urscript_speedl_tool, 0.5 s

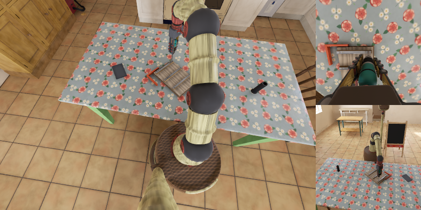R 120 694 780, 0 100 0, 72 0 69, 34. Base. Camera 1623, 0 92 40, 100 0 0

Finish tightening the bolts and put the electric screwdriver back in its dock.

speedl(in_tool([0.000, 0.001, 0.004, 0.00, 0.00, 0.00]), a=5)
rq_move(254)
set_base([0.000, 0.000, 0.000])
